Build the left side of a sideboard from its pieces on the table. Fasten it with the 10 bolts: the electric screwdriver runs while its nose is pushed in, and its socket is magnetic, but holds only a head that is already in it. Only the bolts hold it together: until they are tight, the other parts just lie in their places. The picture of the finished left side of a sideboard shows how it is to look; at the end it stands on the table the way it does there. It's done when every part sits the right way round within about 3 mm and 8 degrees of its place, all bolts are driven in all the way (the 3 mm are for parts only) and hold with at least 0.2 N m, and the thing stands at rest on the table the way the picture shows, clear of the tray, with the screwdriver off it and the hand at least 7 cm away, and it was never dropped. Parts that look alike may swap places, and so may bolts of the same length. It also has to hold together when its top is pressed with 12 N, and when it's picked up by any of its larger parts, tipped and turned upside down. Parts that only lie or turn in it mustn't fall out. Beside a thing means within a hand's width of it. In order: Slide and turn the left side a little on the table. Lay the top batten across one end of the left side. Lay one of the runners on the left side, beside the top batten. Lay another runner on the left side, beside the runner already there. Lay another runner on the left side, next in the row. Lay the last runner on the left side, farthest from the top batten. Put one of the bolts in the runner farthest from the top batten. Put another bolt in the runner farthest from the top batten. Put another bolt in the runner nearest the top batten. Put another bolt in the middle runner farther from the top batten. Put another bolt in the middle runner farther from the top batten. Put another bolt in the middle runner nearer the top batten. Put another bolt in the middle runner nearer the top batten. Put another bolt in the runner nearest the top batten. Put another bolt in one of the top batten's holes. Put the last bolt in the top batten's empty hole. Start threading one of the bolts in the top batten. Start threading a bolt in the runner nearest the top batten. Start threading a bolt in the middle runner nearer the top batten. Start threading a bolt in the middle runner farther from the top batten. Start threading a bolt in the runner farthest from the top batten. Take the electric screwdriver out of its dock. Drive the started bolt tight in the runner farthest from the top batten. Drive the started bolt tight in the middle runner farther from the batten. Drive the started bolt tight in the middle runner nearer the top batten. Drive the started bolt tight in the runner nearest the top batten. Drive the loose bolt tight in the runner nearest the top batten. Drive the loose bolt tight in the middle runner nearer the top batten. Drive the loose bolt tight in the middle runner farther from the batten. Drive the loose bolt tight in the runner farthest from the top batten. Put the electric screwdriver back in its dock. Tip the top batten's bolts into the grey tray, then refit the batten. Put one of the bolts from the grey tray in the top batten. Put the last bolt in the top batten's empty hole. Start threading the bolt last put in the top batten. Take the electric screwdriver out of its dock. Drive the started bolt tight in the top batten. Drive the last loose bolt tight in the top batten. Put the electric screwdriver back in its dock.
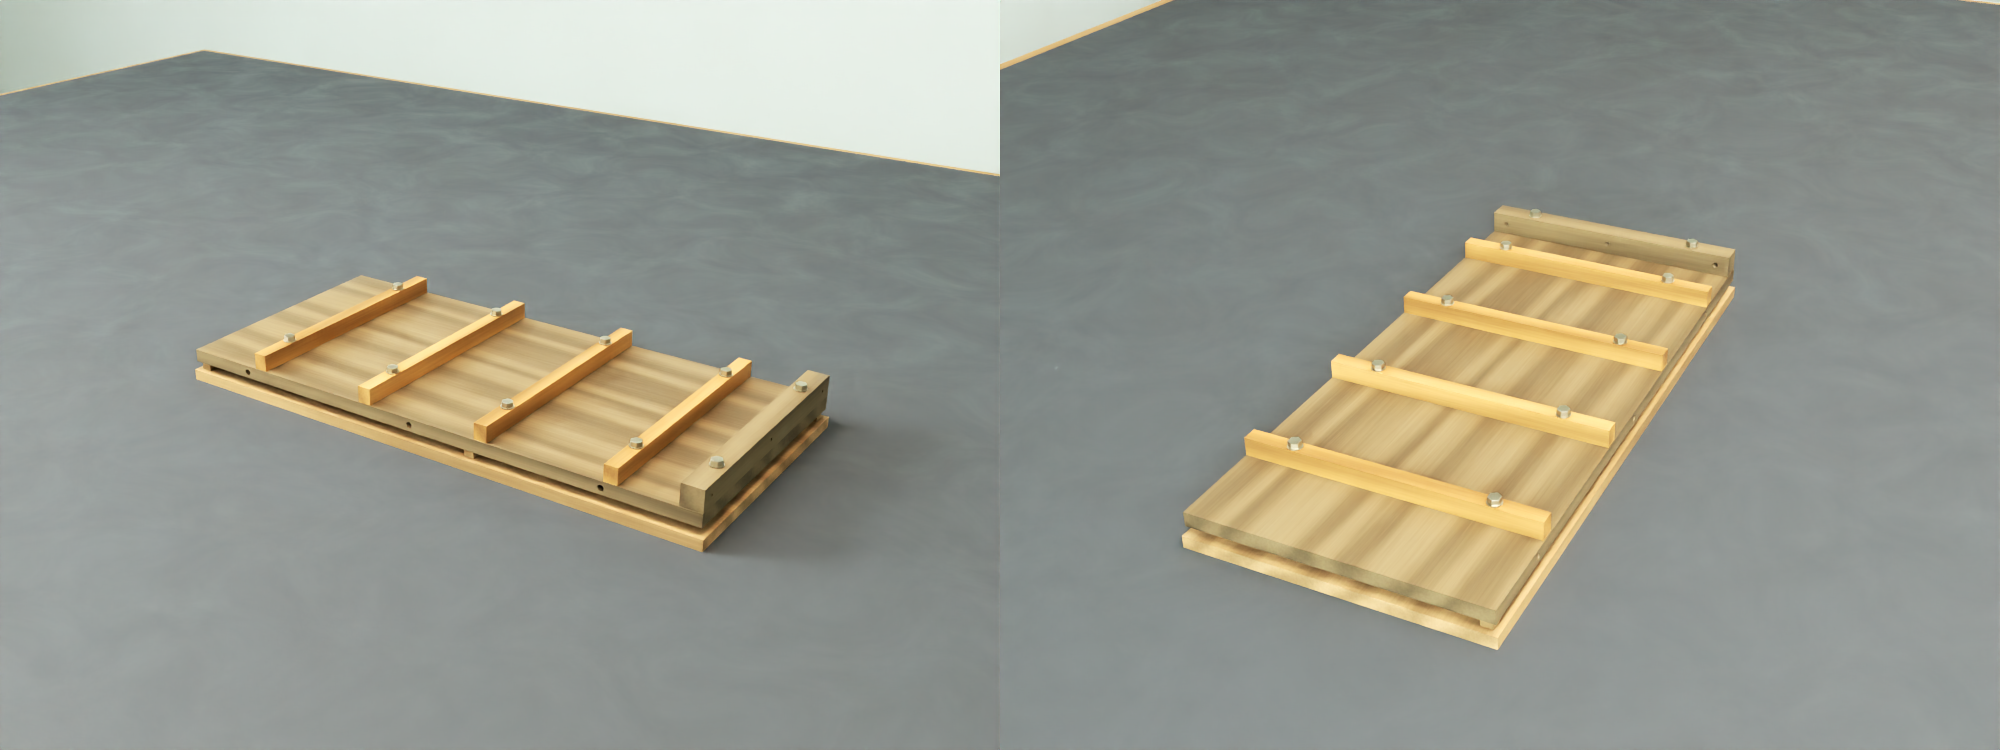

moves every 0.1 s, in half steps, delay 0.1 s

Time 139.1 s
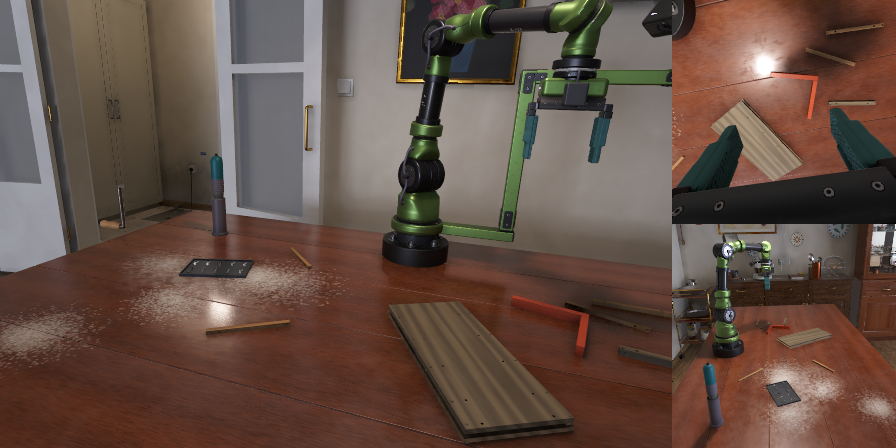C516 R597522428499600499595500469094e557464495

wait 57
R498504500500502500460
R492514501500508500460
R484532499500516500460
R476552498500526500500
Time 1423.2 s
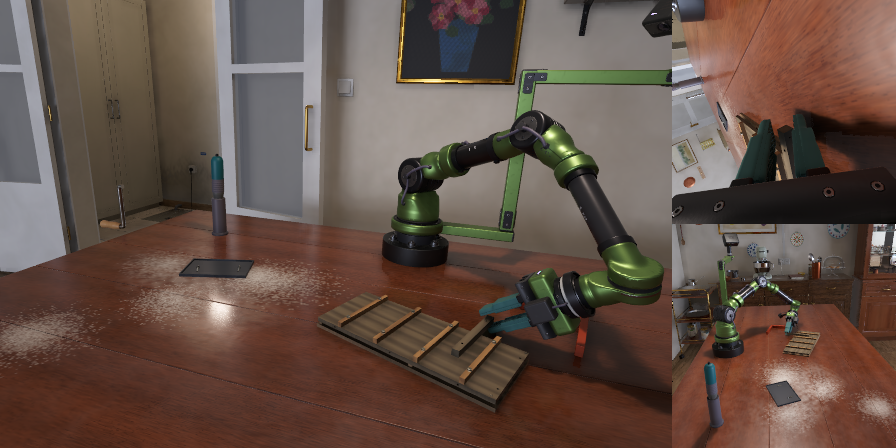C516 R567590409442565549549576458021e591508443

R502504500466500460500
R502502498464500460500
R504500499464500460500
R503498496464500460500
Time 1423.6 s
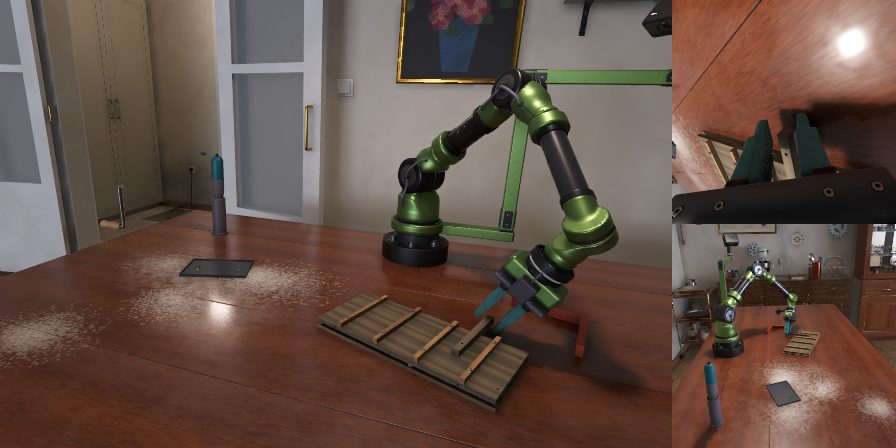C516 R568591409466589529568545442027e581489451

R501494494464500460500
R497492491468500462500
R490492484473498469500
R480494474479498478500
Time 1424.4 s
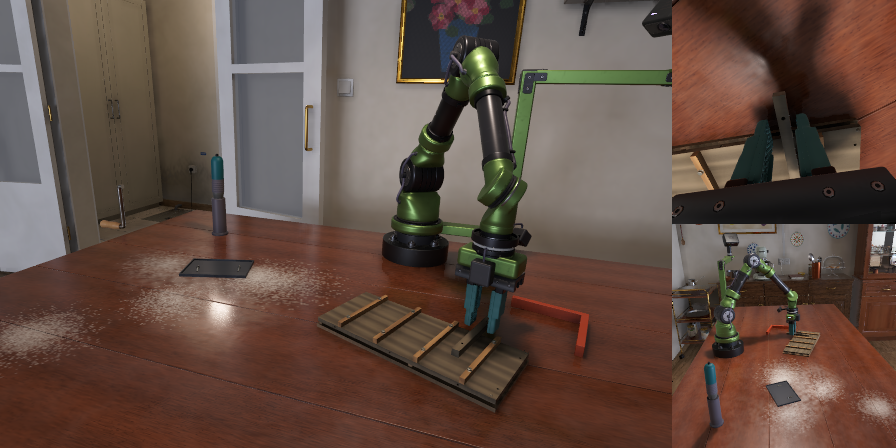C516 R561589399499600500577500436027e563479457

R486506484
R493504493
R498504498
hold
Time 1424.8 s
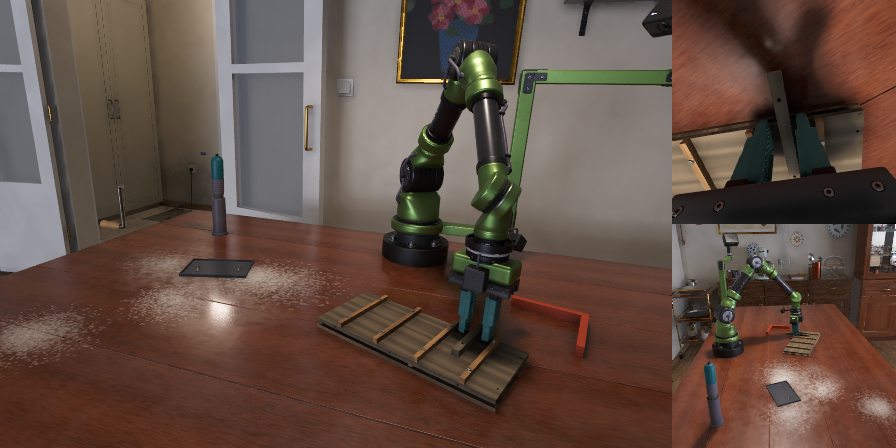C516 R559591397499600500576500436027e562480455

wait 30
R500500500500500500496
hold
hold
R500500500500500500496
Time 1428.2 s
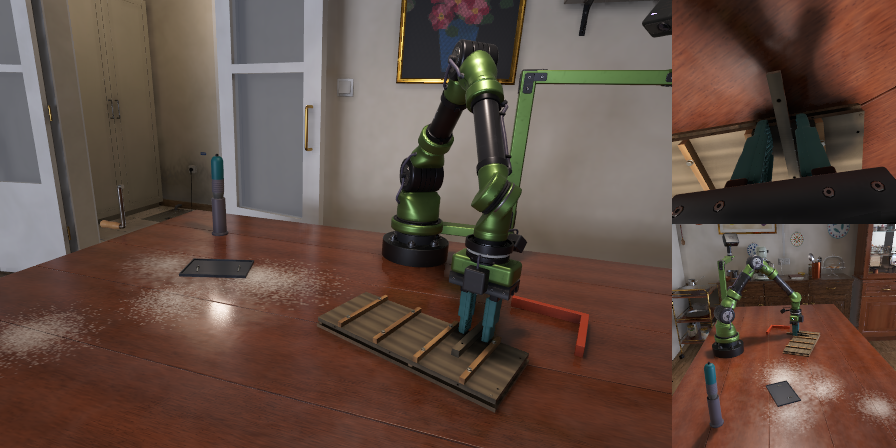C516 R559591397499600500576500436023e562480455

hold
R500500500500500500496
hold
R500500500500500500496
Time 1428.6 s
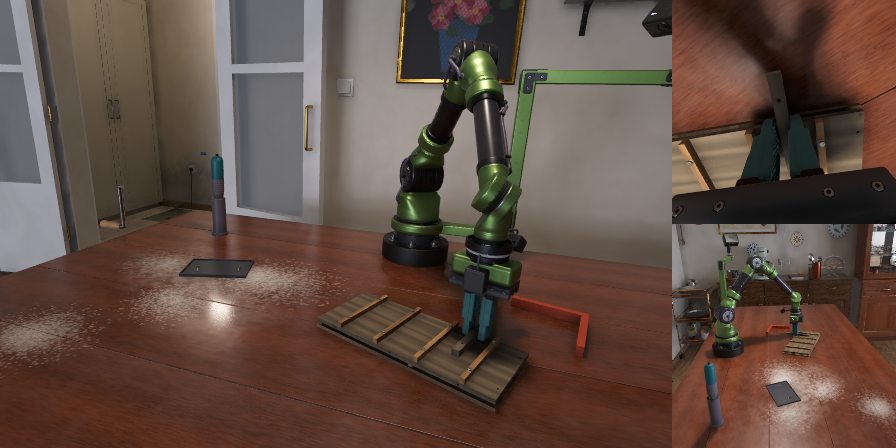C516 R559591397499600500576500436015e562480455

hold
R500500500500500500497
hold
hold
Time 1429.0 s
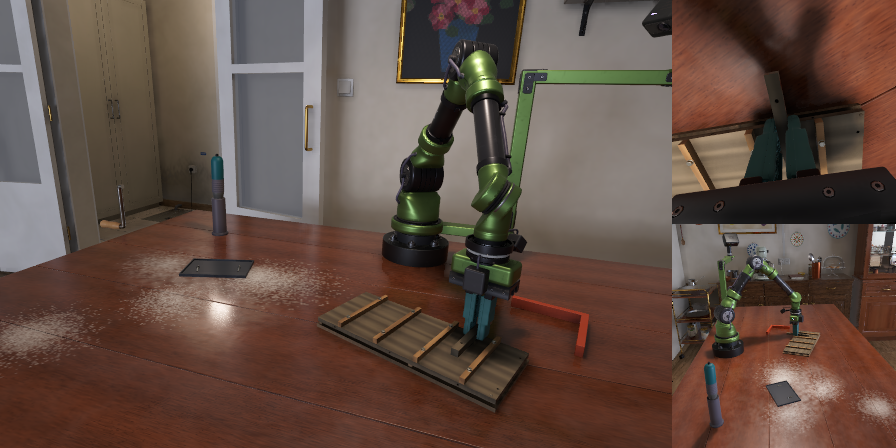C516 R559591397499600500576500436011e562480455

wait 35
R500498500
R500492500
R501486496
R502480488
R506474475
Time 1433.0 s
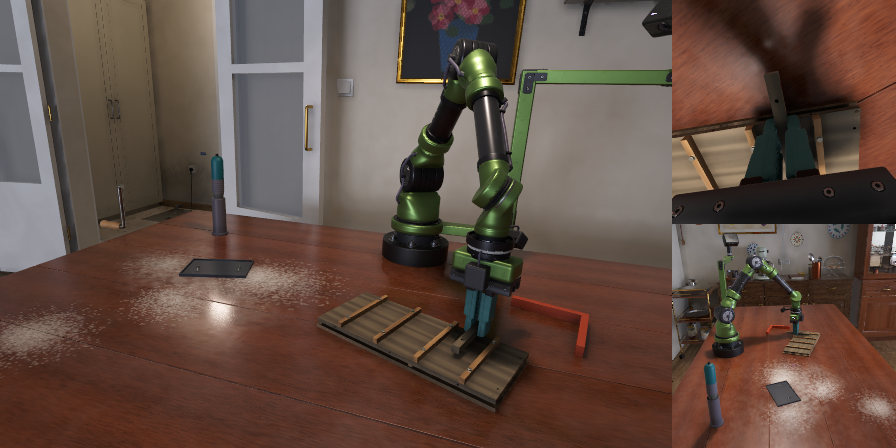C516 R559588396499600500576500436011e562480455

R513474456
R518482438
R520492428
R519502432
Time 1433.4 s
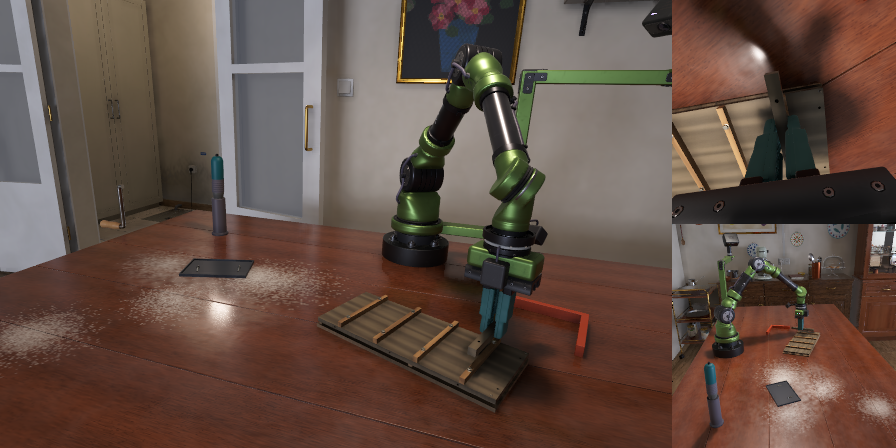C516 R563584384499600500576501435011e564485450

R515514448
R508520465
R503520482
R501518494
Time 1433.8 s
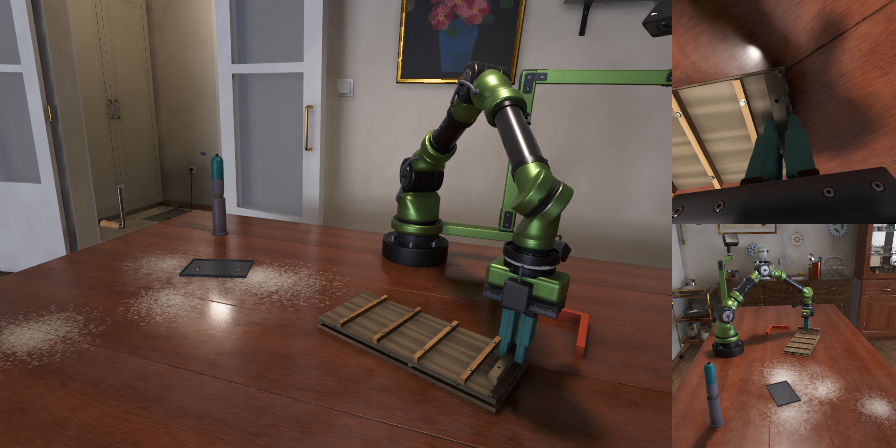C516 R565587375499600500576501435011e565492443

R500512500
R498508502
hold
hold
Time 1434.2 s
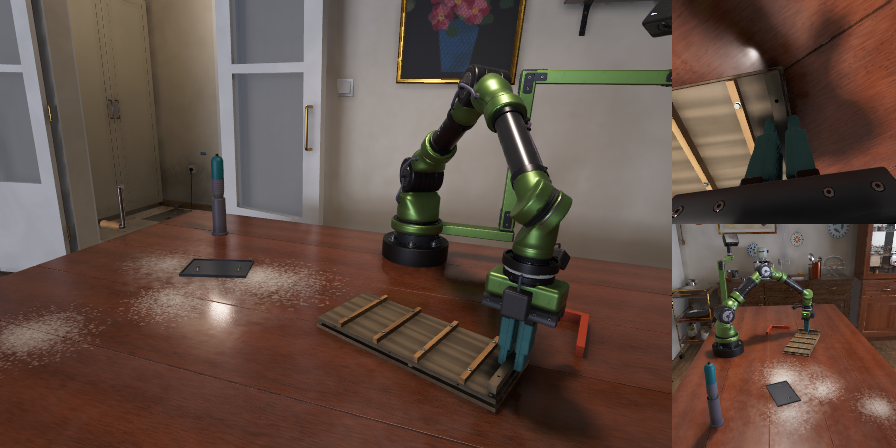C516 R564589375499600500576500435011e565492443

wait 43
R502500498
R503500496
R502502498
R500504500
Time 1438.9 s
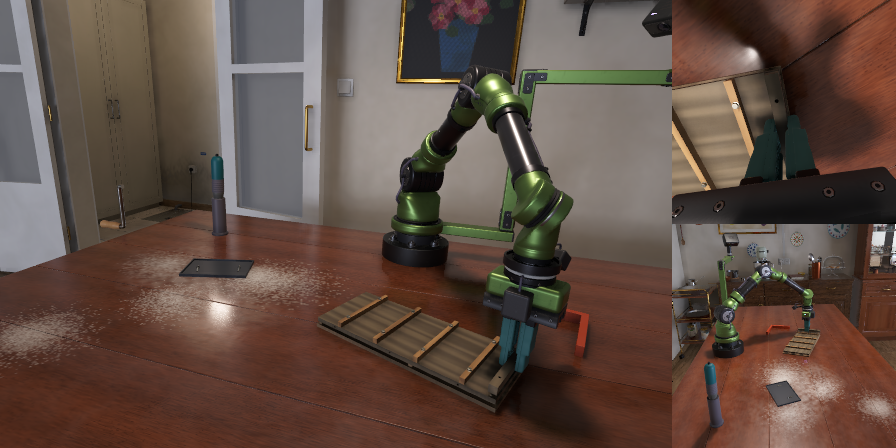C516 R565589375499600500576500435011e565493442

R500506500
hold
R500504500
R500504500
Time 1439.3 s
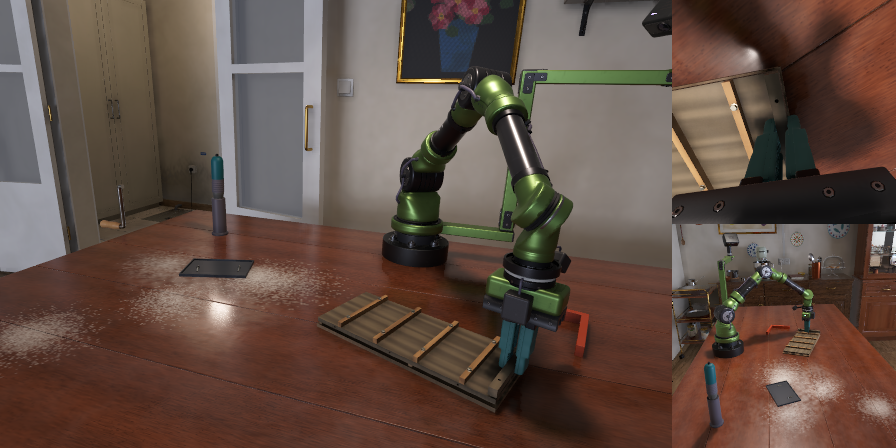C516 R565590375499600500576500435011e565493442

R500504500
hold
R500504500
R500506500
R500500500
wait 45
R500500500500500500512
hold
hold
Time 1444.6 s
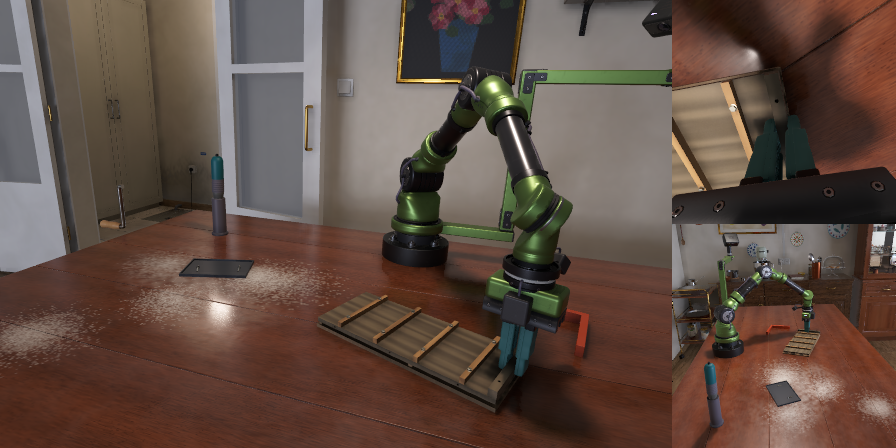C516 R565591375499600500576500435011e565493442

hold
hold
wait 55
R500498500
R500492500
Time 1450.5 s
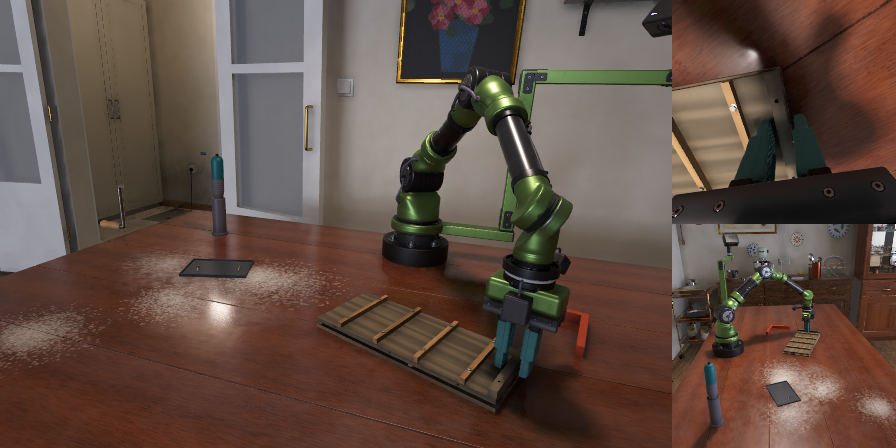C516 R565591375499600500576500435023e565493442

R495484503
R491476507502498500540
R475472514504496499540
R456470523506494499540
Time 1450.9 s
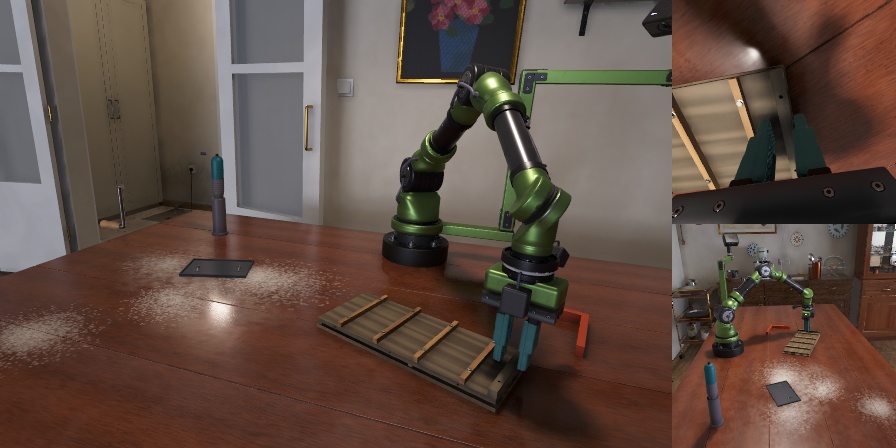C516 R563587376499600501577501436023e563490444

R437472536508490499540
R426476545510488500540
R419480552512486500540
R418482554514486500540
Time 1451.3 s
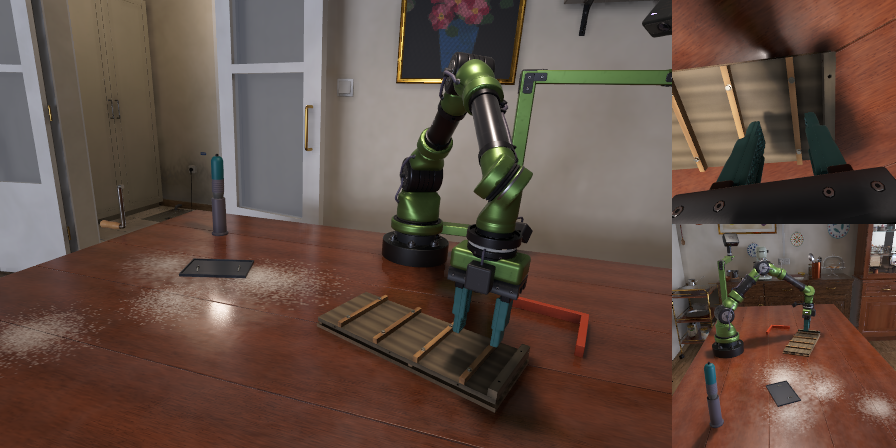C516 R549581384500600507582504443058e556485448

R418482554512488498530
R416482553512488498500
R416482553512486498500
R417482551512486498500
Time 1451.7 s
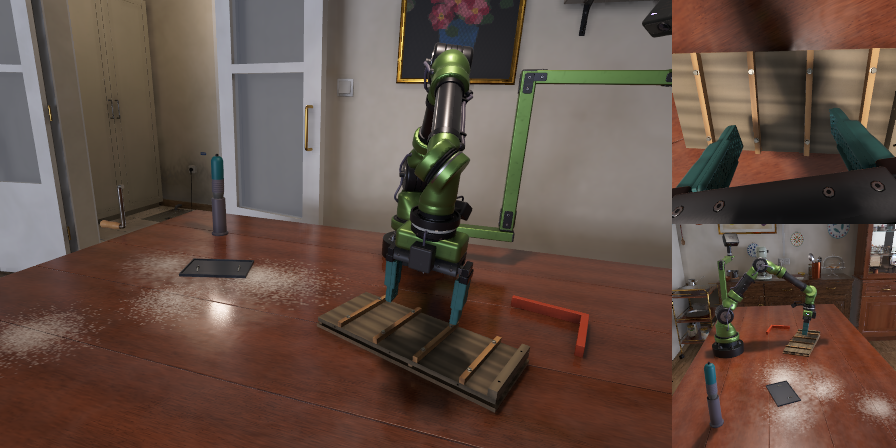C516 R530577396500599516587508452094e548481453

R416482553512488498500
R414482553512488498500
R414484553512488498500
R416486553512488498500
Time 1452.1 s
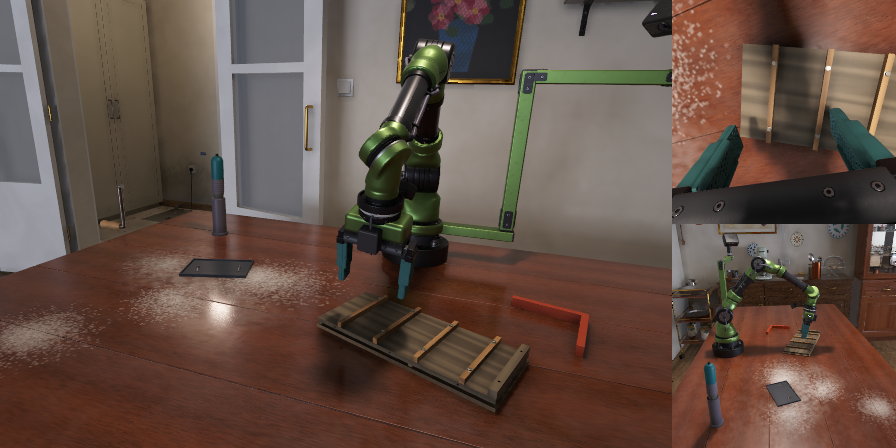C516 R511573408500597525592510462094e541480455

R417488551513488496500
R417494551513488496500
R416498553513486496500
R414502553513486496500
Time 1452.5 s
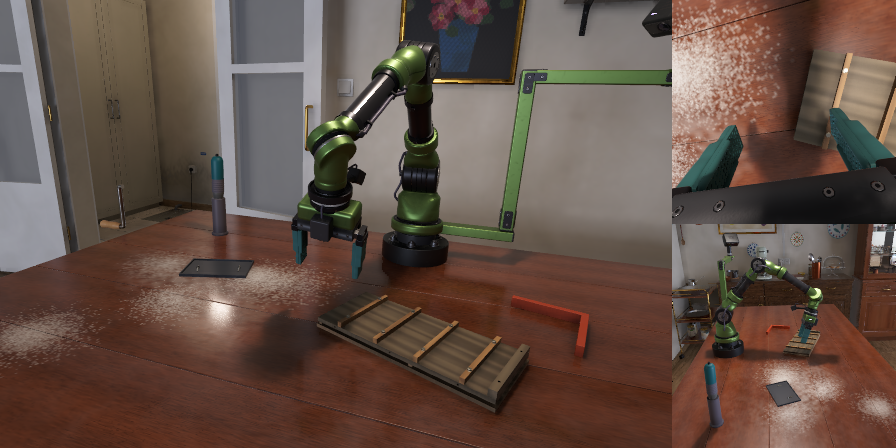C516 R493571420500594534595511471094e533482456

R414504555511488496500
R416504555511488496500
R416504557513488496500
R413504561513488496500
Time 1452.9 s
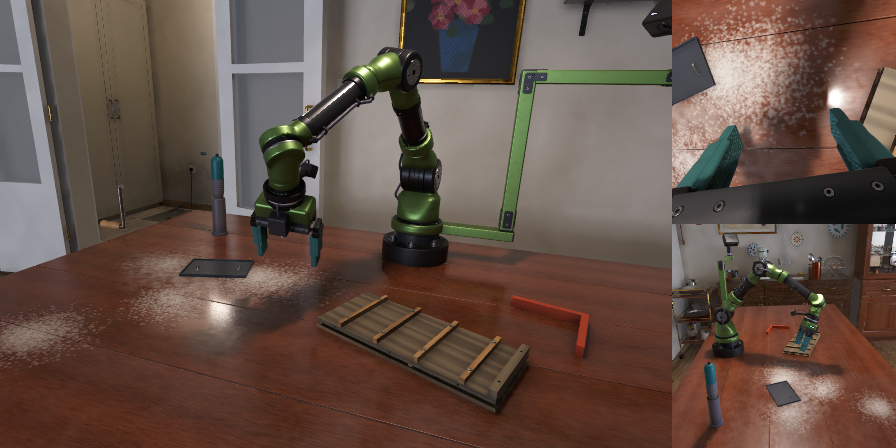C516 R474571432500590543598509482094e524486455

R411504559511488494500
R414504555511490494500
R414504555511490494500
R412504553511488494500
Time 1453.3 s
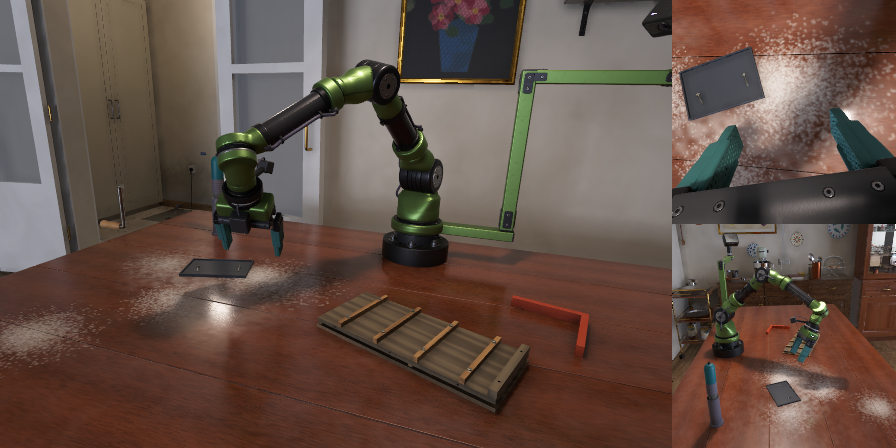C516 R455572445500586551599505491094e513494455

R417504547511488494500
R428504543511490496500
R446504534507492497500
R464502521504496499500
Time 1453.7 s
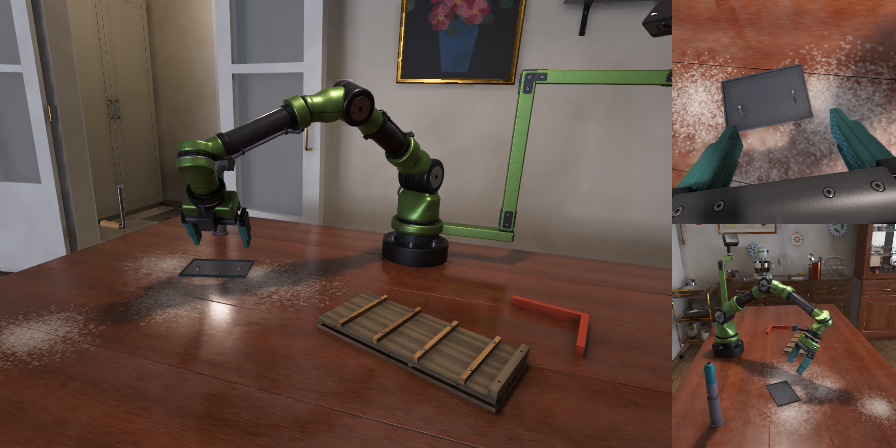C516 R439573454500582557600501498094e504501456

R482502511
R493502505502498500500
hold
R500500498500500500500
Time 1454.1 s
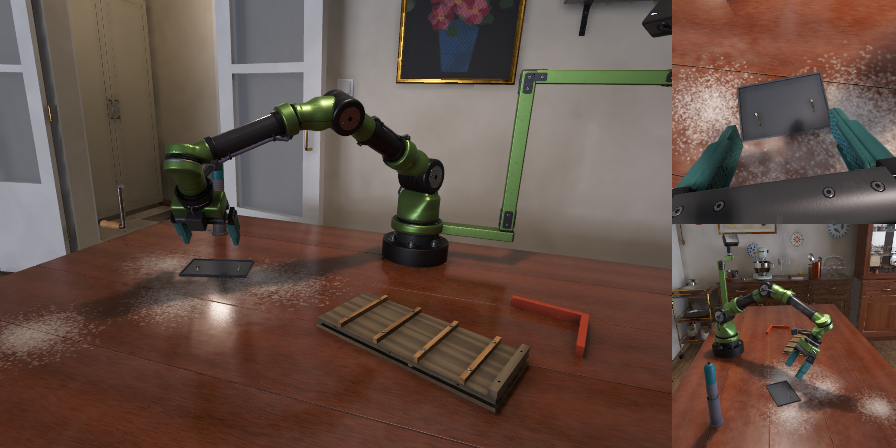C516 R434573458500581559600500500094e501505457

hold
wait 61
R500500500498502502460
R502500500495508505460
R504502503492516511460
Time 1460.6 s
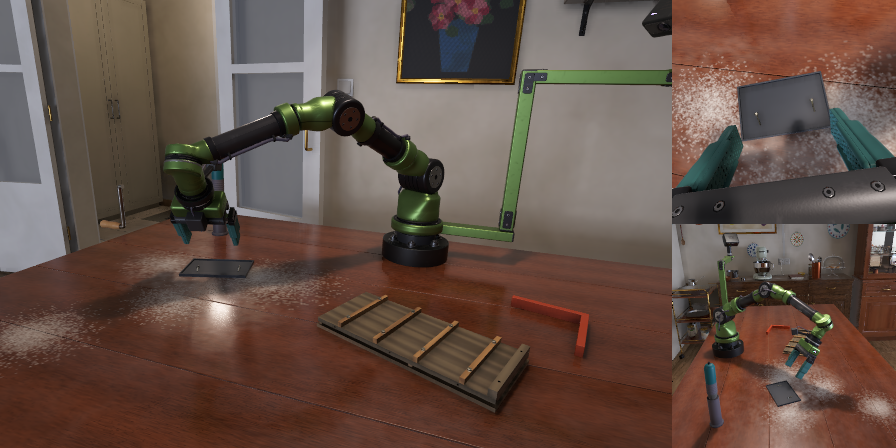C516 R434573457500581558600501499094e501504457

R507504505487526516500
R511506508482536521500
R513506508477544527460
R513508508475550526460
